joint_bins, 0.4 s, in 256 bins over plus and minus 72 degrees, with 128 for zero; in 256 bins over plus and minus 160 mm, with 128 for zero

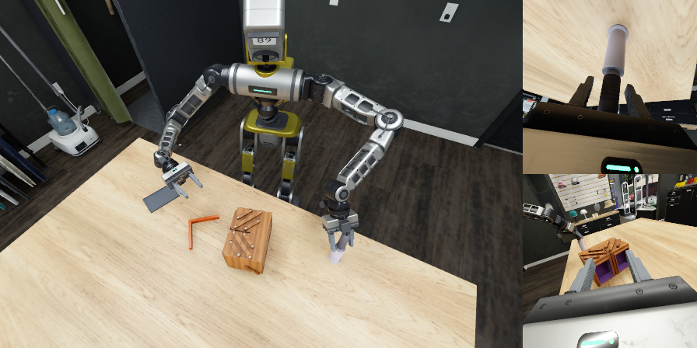R joints 16 45 -18 97 -57 44 -74, 510 -176 223, 50 86 -9, 87 -50 0, 56. L joints 93 58 -116 92 -126 56 -100, 555 395 134, 48 27 -83, -48 87 1, 56. Torso joints 424. Base. Camera 969 240 1000, -60 -18 -78, -25 97 -3

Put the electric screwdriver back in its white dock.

128 127 128 127 128 128 127 129 129 134 127 147 119 136 140 131 132 128 128 128
